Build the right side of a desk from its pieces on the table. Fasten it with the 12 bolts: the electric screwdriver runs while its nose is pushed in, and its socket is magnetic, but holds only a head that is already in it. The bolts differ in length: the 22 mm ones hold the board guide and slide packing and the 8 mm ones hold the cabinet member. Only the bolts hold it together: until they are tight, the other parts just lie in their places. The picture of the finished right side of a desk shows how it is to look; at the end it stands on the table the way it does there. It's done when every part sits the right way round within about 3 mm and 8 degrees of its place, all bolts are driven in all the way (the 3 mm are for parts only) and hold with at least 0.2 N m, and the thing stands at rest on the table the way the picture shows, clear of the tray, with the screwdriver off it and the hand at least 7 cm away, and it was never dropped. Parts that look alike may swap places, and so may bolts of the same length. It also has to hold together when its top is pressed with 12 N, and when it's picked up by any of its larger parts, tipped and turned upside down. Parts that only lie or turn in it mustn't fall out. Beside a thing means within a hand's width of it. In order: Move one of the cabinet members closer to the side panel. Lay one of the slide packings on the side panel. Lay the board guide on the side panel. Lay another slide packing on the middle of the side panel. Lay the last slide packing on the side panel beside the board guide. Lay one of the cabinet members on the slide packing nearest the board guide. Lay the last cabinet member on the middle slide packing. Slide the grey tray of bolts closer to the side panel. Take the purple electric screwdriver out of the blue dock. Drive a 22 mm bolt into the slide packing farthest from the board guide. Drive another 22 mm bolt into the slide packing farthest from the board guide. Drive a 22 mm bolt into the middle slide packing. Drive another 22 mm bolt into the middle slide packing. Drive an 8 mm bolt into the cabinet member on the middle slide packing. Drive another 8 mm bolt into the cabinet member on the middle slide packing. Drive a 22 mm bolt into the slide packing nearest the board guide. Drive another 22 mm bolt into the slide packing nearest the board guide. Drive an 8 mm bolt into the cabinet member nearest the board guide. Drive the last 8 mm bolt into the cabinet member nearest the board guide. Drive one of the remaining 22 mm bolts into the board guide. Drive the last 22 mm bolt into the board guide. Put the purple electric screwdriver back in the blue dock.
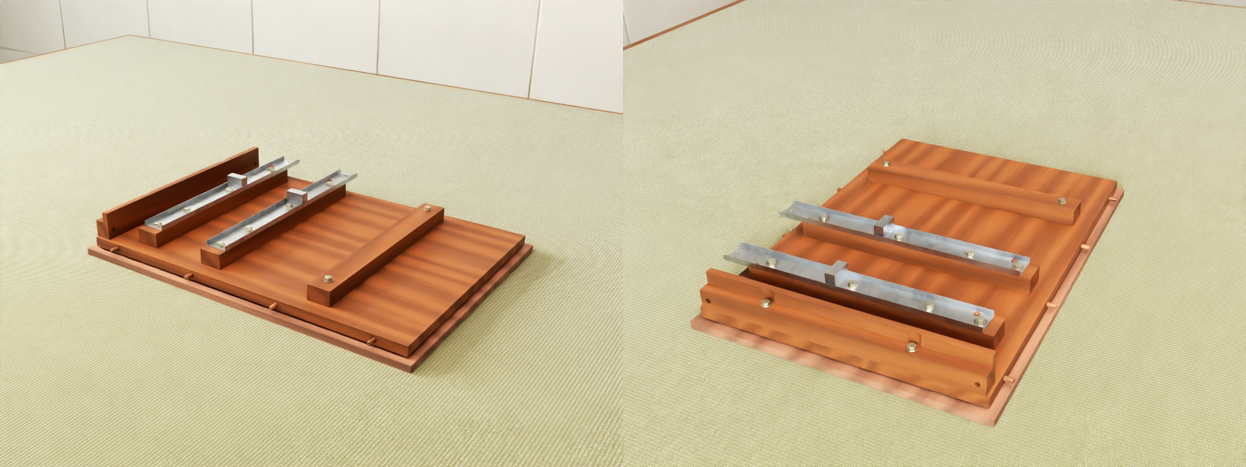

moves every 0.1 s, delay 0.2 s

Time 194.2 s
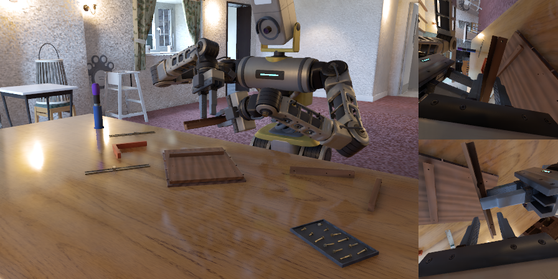C515 R501555517501589455557463427039e458529594 L509557523442538572523593470024e603567500

R500506497
R499505497
R499504498
R500503499
hold
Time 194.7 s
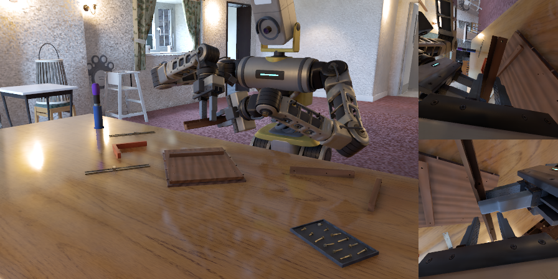C515 R501558514501589455557463427039e458531593 L509557523442538572523593470024e603567500

R501501499
R500501499500500500462
R500501500
hold
hold
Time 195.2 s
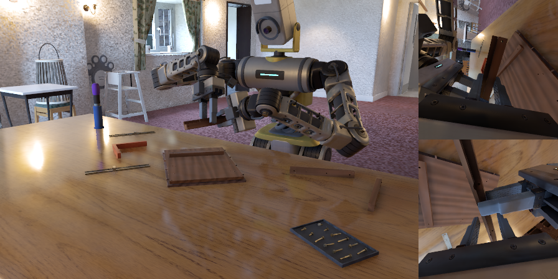C515 R501559514501589455557463427018e458531593 L509557523442538572523593470024e603567500

hold
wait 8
L500500500500500500519
hold
hold
hold
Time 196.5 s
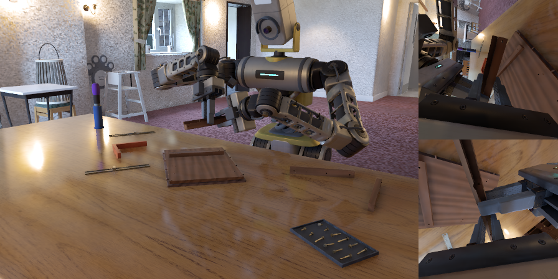C515 R501559514501589455557463427013e458531593 L509557523442538572523593470043e603567500

L501500499
L502499497
L504497494
L507495491
L510494488
L514494484
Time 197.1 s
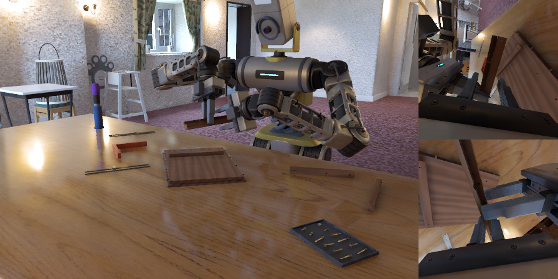C515 R501559514501589455557463427013e458531593 L510557521442538572523593470043e605566500

R500500499501501500500 L517495482
R498504496503503500500 L521501481
R497509493505505501500 L524508481
R495516488508509503500 L527515482
R492522483511514504500 L530519483
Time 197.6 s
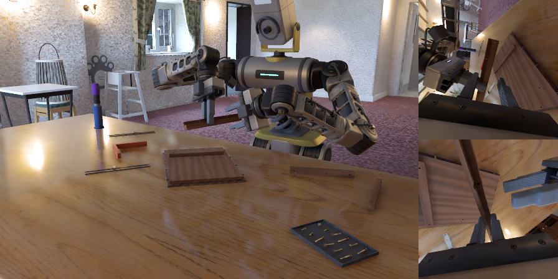C515 R500560513499591458555465424013e460531591 L519555511442538572523593470043e612565499

R490529479513518505500 L529519485
R489532477513520506500 L524515487
R490531478512519507500 L518510491
R492527482510516506500 L512506495
R494522487507511505500 L505503498
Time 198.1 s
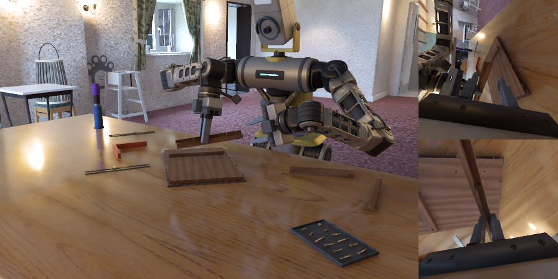C515 R495574502482597482531488406013e474531574 L534564503442538572523593470043e623567501

R495517491504507503500
R497511496502503502500 L500500500
R499505499
R499502500500500500500
hold
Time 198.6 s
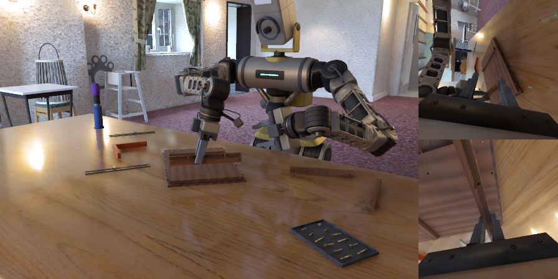C515 R493584497474596495517500401013e483533568 L536565502442538572523593470043e624567501

R500500500
hold
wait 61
R500500499
R501501496
R502502493
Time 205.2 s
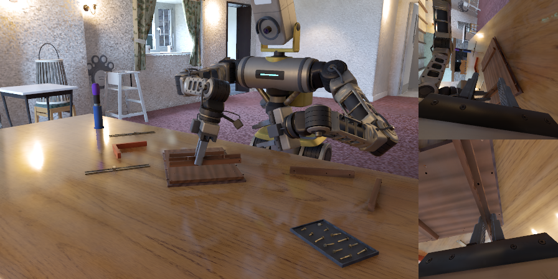C515 R492584497474596495517500401013e483534568 L536565502442538572523593470043e624567501

R502503491
R500505491
R501507491
R501509492
R501508494500499500500
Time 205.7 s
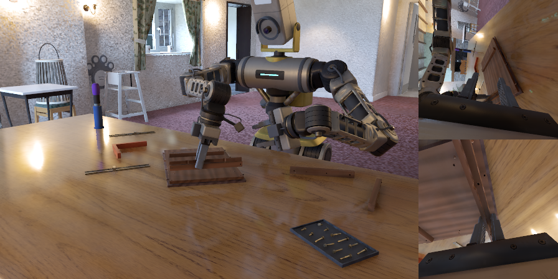C515 R493586493474596496517500401013e488534565 L536565502442538572523593470043e624567501

R501507497
R500505499
R500504500
R500504500
R500503500
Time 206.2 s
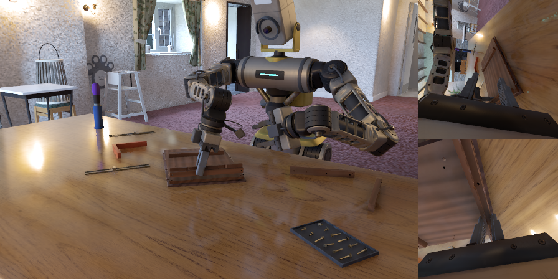C515 R494590491474596495517500402013e491536564 L536565502442538572523593470043e624567501

R500503500
R500503500
hold
R500501500
R500501500
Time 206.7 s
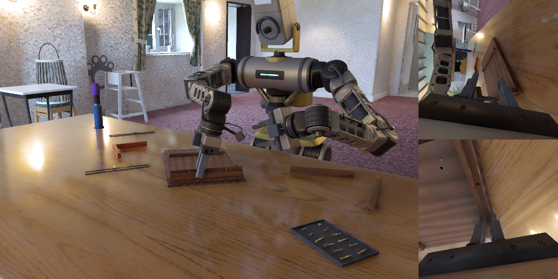C515 R494592491474596495517500402013e491536564 L536565502442538572523593470043e624567501

R500502500
hold
R500502500
hold
hold
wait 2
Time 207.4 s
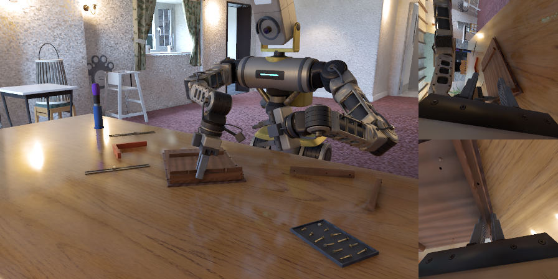C515 R494592491474596495517500401013e491537564 L536565502442538572523593470043e624567501

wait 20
R500500500500500500515
R500500500500500500510
hold
hold
hold
R499499500
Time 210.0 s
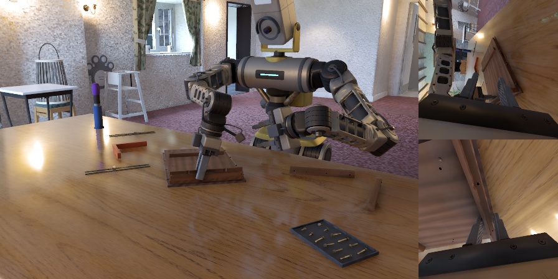C515 R494592491474596495517500401023e491537564 L536565502442538572523593470043e624567501

R499497500
R500493500
R500489500
R500485500e499489499
R500482499
R500484499
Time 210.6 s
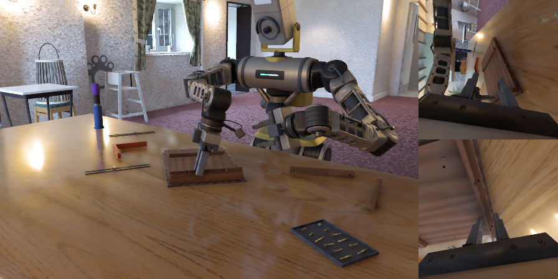C515 R493588491474596495517500401023e491534564 L536565502442538572523593470043e624566501

R501489500
R500493500
R500497500
hold
hold
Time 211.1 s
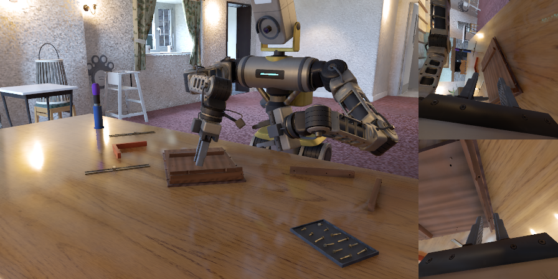C515 R493582491474596495517500401023e491531563 L536565502442538572523593470043e624566501

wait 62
L501500500499500499500
L504501499497502498500
L507503497493504497500
L512506494487507494500
L517508492483510492503
L521511489479514490500
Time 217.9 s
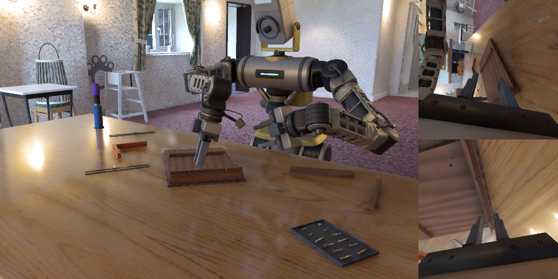C515 R493582491474596495517500401023e491531563 L538566501447546571525589462043e624563499

L525512487476516488496e500474487
L526512486476517487500e504466486
L527511486477518486497e504465488
L527511486478519486500e502466490
L527510485479519485500e501468492
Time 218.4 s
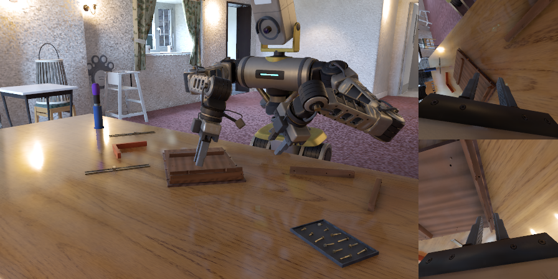C515 R493582491474596495517500401023e491531563 L551572495479581555524559423036e625548493

L526508485480520484500e498470494
L526507485481520483500e496471496
L526507484482520482500e496472497
L526506484483520482500e495474497
L523505486485518483500e495478498
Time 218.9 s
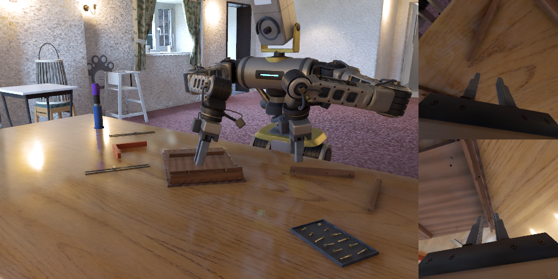C515 R493582491474596495517500401023e491531563 L566577487521596520502520402036e624532490

L518503488488514486500e494481499
L513502492492510490500
L508503495495506493500e497493500
Re500504500 L504502497498503496500
hold
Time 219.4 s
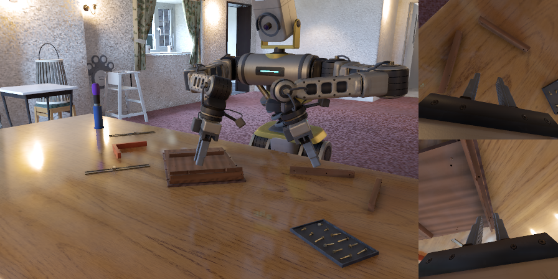C515 R494582491474596495517500401023e491530563 L576579481547588490478501402036e622524489

hold
hold
hold
hold
hold
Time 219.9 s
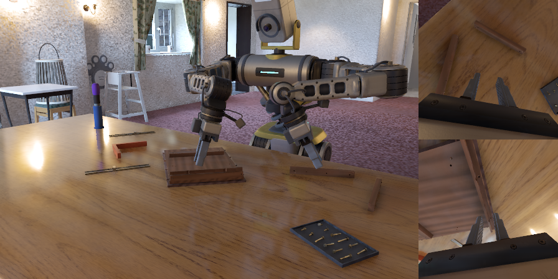C515 R493582491474596495517500401023e491531563 L576579480548587488477500403036e621524489

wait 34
L500500503
L501501508
L502501514e501493500
Re500500500 L502500522e500485501
L502500529e498483501
L502503535e496485501
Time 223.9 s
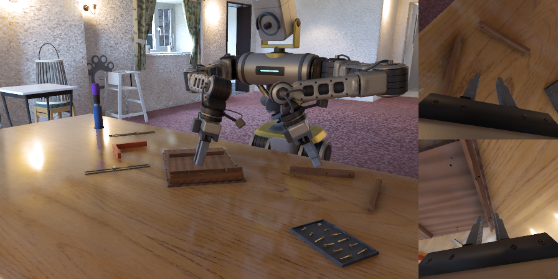C515 R493582491474596495517500401023e491530563 L577580486548587488477500403036e621521489

L502503538e492482501
L502505538e488482501
L501506533500499500500e487486501
L501507524
L500506515
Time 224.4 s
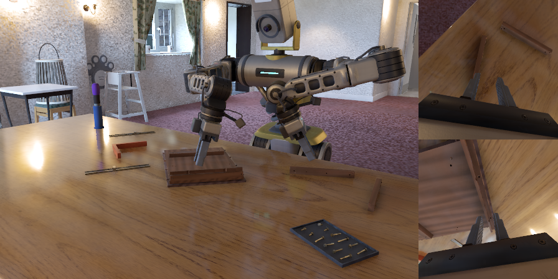C515 R493582491474596495517500401023e491531563 L578582506548587488477499403036e616512490

L500505508
L500503503
hold
hold
L500500500
